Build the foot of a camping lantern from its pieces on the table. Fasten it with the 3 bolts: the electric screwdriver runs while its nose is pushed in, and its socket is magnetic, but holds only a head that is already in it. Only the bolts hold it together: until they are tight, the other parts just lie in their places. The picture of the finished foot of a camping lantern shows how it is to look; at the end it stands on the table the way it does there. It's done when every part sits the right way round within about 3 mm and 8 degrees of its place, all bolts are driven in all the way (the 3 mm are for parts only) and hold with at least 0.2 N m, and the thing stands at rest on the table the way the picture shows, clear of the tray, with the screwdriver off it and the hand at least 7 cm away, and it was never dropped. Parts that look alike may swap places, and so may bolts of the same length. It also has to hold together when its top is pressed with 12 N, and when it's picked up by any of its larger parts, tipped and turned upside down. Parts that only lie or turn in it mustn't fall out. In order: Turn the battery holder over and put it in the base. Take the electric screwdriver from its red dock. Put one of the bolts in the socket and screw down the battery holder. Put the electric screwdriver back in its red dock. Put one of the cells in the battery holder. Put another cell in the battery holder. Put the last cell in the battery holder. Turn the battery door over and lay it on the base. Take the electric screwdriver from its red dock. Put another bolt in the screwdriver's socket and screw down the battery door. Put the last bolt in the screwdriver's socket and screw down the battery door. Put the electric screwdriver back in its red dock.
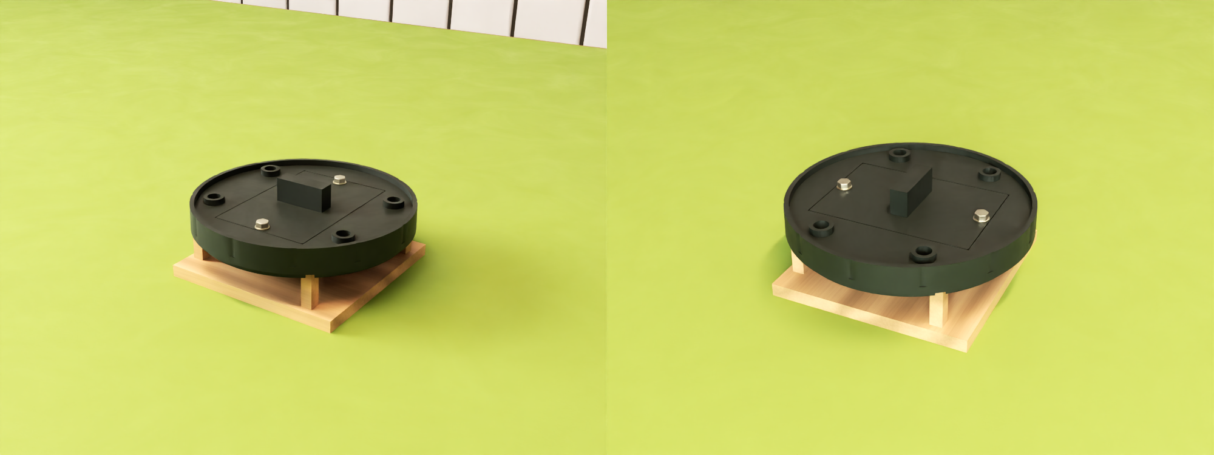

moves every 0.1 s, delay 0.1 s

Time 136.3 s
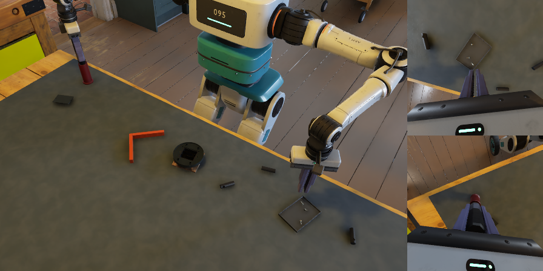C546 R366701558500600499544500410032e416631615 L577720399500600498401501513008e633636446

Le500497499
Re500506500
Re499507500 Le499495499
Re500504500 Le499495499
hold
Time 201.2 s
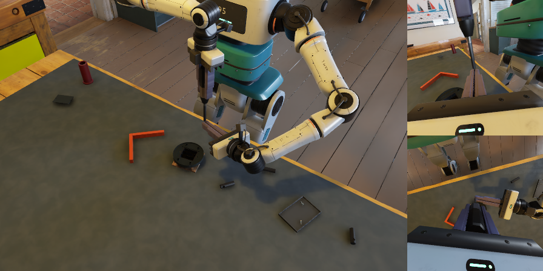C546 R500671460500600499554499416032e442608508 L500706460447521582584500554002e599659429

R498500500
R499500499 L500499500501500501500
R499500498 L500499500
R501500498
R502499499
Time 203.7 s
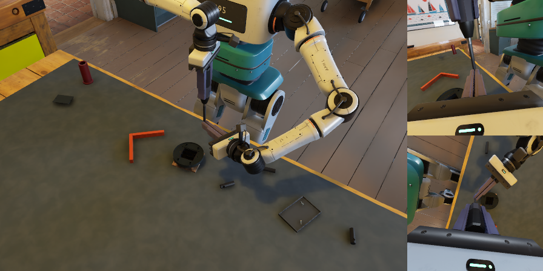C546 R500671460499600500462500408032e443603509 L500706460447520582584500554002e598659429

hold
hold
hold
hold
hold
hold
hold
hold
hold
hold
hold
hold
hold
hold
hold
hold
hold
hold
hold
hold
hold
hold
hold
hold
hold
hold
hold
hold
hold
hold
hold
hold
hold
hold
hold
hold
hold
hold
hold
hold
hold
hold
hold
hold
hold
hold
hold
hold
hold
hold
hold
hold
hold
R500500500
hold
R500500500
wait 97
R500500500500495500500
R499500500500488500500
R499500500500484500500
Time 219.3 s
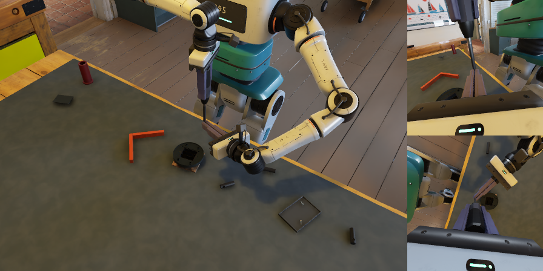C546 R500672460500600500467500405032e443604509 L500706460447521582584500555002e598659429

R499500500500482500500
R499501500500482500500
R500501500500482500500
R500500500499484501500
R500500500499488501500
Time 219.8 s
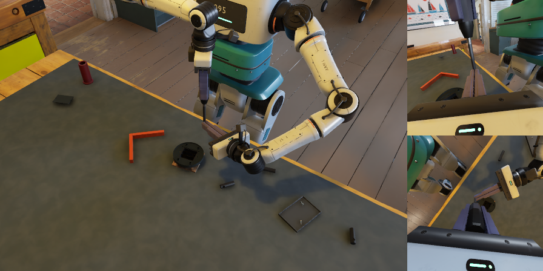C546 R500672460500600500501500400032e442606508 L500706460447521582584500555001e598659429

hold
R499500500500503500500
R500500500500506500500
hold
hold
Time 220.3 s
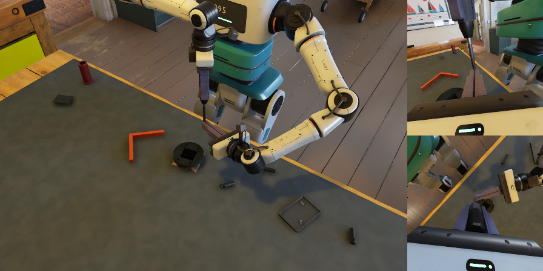C546 R499672460500600500504500400032e442606508 L500706460447521582584500554002e598659429

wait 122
L500500500500500500514
hold
hold
hold
R500499500 L501500500500500500540
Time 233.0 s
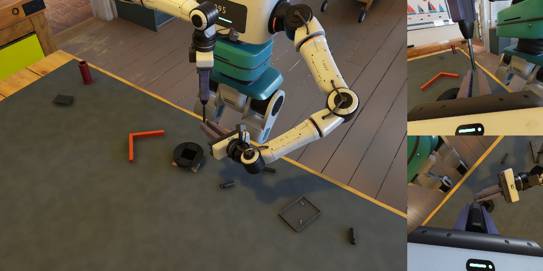C546 R500672460500600499503499400032e442606508 L500706460447521582584500554016e598659429

L503500496500500500540
L506500490500500500540
R500496500 L506500485499500499540
R500494500 L504500482497499498540
R496494496 L501503481495499497540
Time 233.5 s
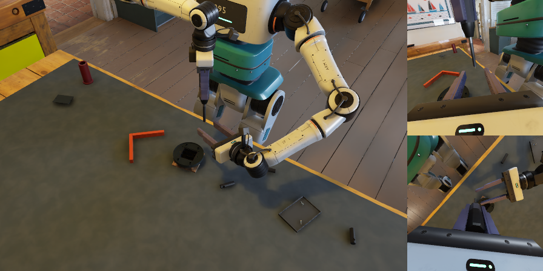C546 R499671460500600500503500400032e442606509 L502706454447523581584500555056e599657429

R492497492 L497506480494499496540
R486502485 L492507481493498494540
R481507479 L489508481492498494536
R478510477 L489509481492498494500
R477510476 L489509482492498494500
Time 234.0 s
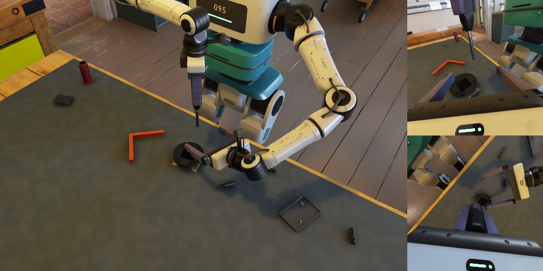C546 R491674451500600500503500400032e442609508 L498710443447539575582499558128e593655427

R478510478 L489509482492498495500
R480510481 L489510482492497495500e488492495
R485511485 L489511486493497495500
R490512490 L489512491494498496500
R495514494 L488516500496499497500
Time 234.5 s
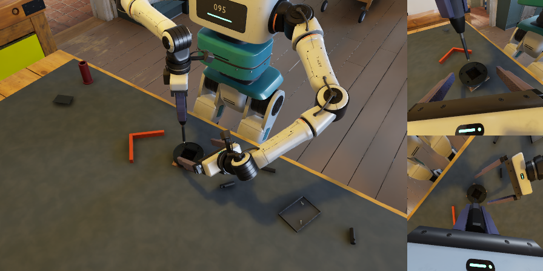C546 R481680442500600500503500400032e442614506 L491716435448553567579500561128e586652425

R498515496 L488519509497500498500
R500515498 L488521514
R501515500 L489520514
R500512500 L491517513
R500508500 L492513510
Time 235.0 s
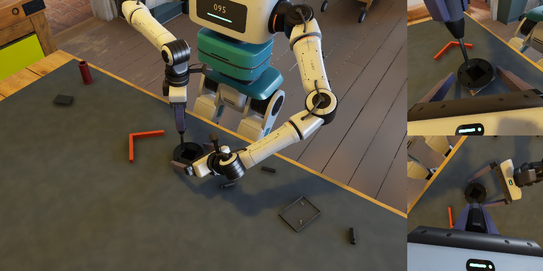C546 R481689441500600499503500400032e442618505 L485726441450556566579500561128e582656425

R500504500 L496508506
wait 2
L500499500500500500460
L500499500500500500460
L500500500500500500460
L500500500
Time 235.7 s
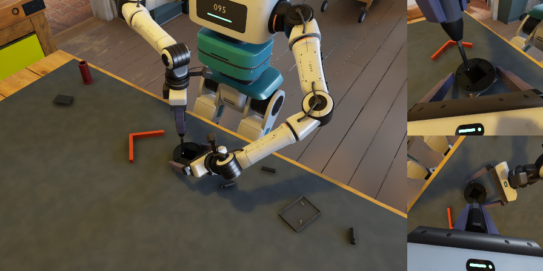C546 R481690441500600499503499400032e442619505 L484729443449556566579500561127e580659426

L500500500500500500460
L500500500500500500490
L500500500500500500490
L500500500500500500490
hold
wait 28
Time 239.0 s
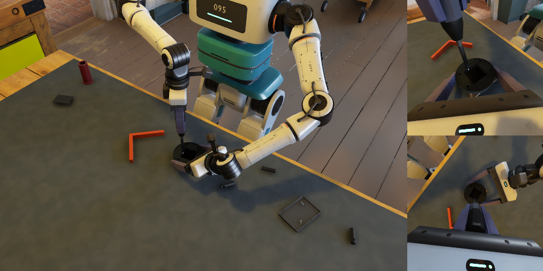C546 R481690441500600499503499400032e442619505 L484729443449556566579500561109e580659426

hold
hold
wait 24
R500500501
R500504501
R500508502
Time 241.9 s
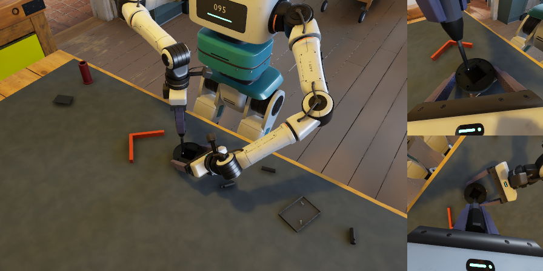C546 R481691441500600499503499400032e442620505 L484729443449556566579500561109e580659426

R501509501
R501508500
R501504500
hold
R500499500
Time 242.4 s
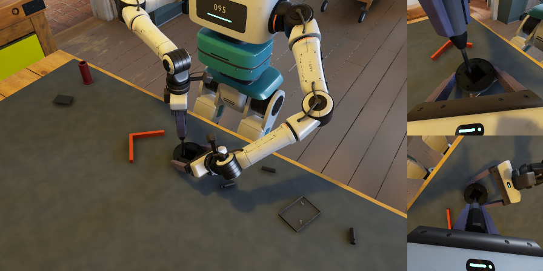C546 R481695441500600499503499400032e442621505 L484729443449556566579500561109e580659426

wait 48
R500500500
R500501500
R500502500
R500503500
R500503500
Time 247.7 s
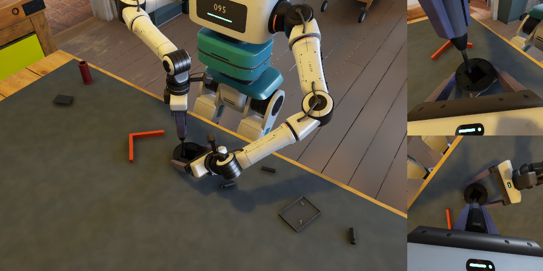C546 R481696441500600500503500400032e442622505 L484729443449556566579500561109e580659426

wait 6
R501501500
R502500500
hold
R501501501
hold
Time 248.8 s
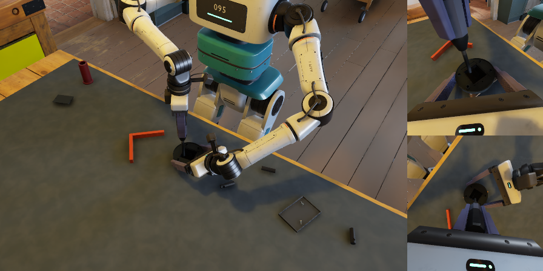C546 R481696441499600500503500400032e442622504 L484729443449556566579500561109e580659426

R499501501
hold
R498501500
R499501499
R500501498
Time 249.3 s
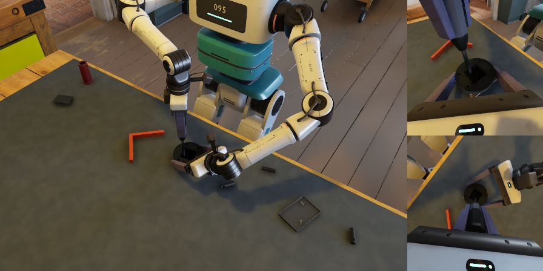C546 R481696441500600499503499400032e441622505 L484729443449556566579500561109e580659426

hold
R501501499
R501501499
R502501500
R502500500
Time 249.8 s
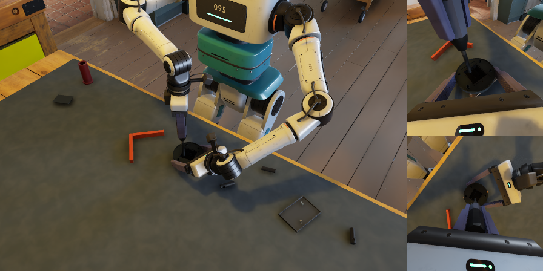C546 R481696441499600500503500400032e442622504 L484729443449556566579500561109e580659426

R502500501
R500498502
R499498502
R498499500
R498499499
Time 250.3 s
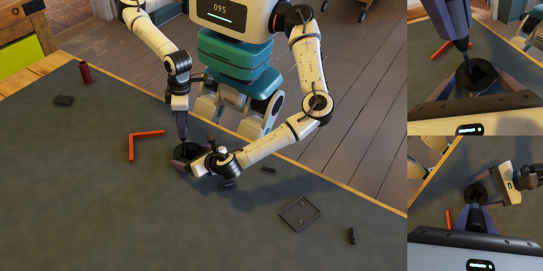C546 R481696441500600499503499400032e441622505 L484729443449556566579500561109e580659426

R499499498
R500499498
R501500499
hold
hold
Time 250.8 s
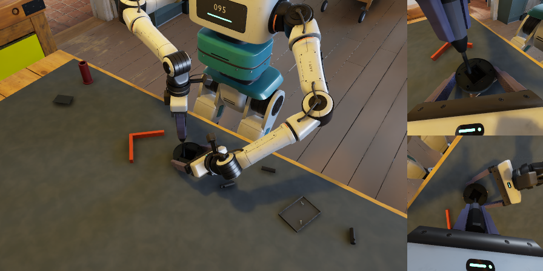C546 R481697441500600500503500400032e442623504 L484729443449556566579500561109e580659426

R500499501
hold
R500500500
hold
R500499500
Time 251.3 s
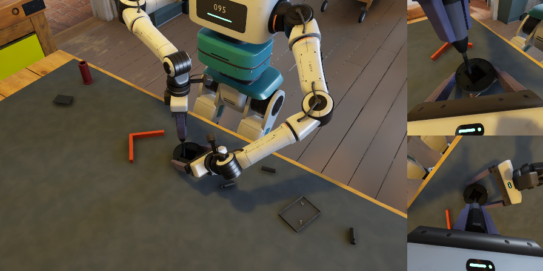C546 R481697441500600499503499400032e442623504 L484729443449556566579500561109e580659426

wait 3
R500500500
R500502500
R500504500
R500505500
hold
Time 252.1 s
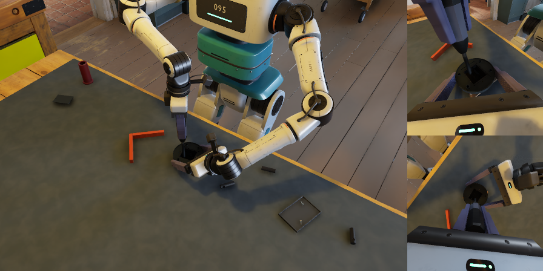C546 R481698441500600499503499400032e442623504 L484729443449556566579500561109e580659426

R500504500
R500504500
R500505500
hold
hold
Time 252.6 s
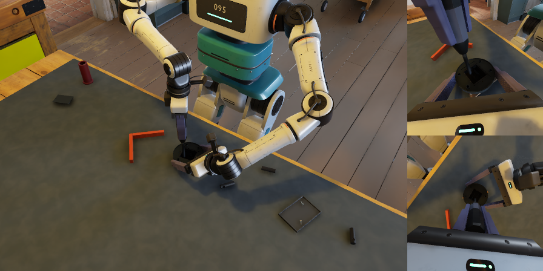C546 R481698441500600500503500400032e442623504 L484729443449556566579500561109e580659426

R500505500
hold
hold
hold
R500505500
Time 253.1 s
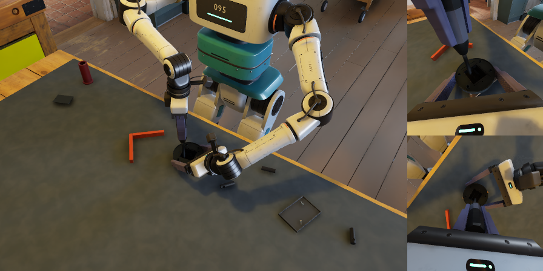C546 R481698441500600500503500400032e442623504 L484729443449556566579500561109e580659426

hold
R500505500
hold
R500505500
hold
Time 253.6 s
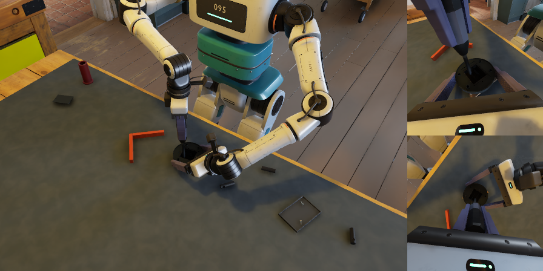C546 R481698441500600500503500400032e442624504 L484729443449556566579500561109e580659426

R500505500
hold
hold
R500505500
hold
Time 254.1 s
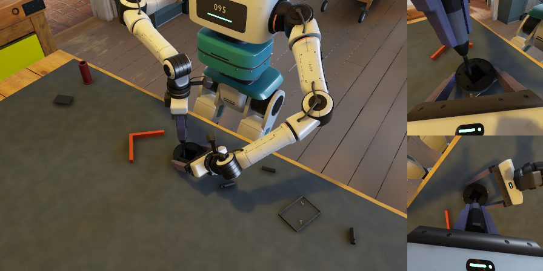C546 R481699441500600500503500400032e442624504 L484729443449556566579500561109e580659426

hold
hold
hold
hold
Re497511501
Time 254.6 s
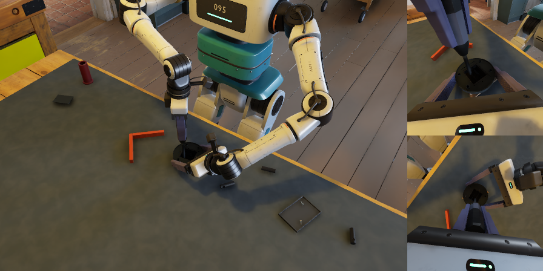C546 R481699441500600500503500400032e442624504 L484729443449556566579500561109e580659426

R500505500
hold
hold
hold
hold
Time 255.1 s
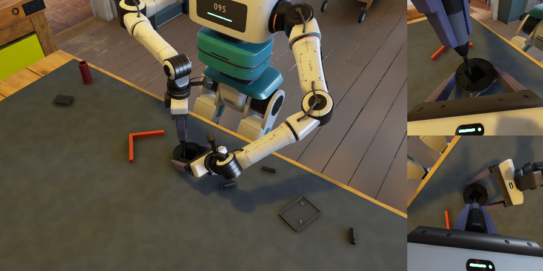C546 R481699441500600500503500400032e442626504 L484729443449556566579500561109e580658426

R500505500
hold
hold
hold
R500505500
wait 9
